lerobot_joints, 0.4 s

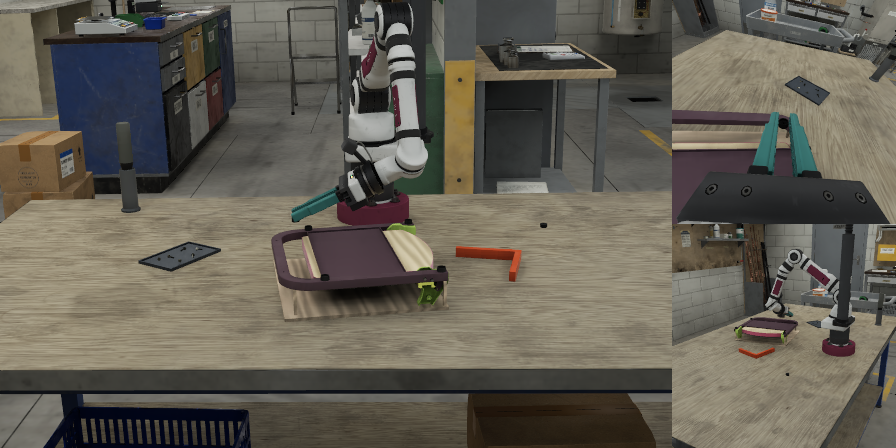R joints -13 47 112 -95 84 -50, 363 -139 118, 2 -91 -42, -100 -6 7, 15. Camera 2108 45 635, -95 -6 -29, -5 100 -3
{"j1.pos": -12.8, "j2.pos": 47.0, "j3.pos": 112.5, "j4.pos": -94.5, "j5.pos": 83.6, "j6.pos": -50.1, "grip.pos": 18}

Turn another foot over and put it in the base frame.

{"j1.pos": -8.3, "j2.pos": 54.4, "j3.pos": 106.3, "j4.pos": -100.9, "j5.pos": 87.2, "j6.pos": -45.6, "grip.pos": 15}
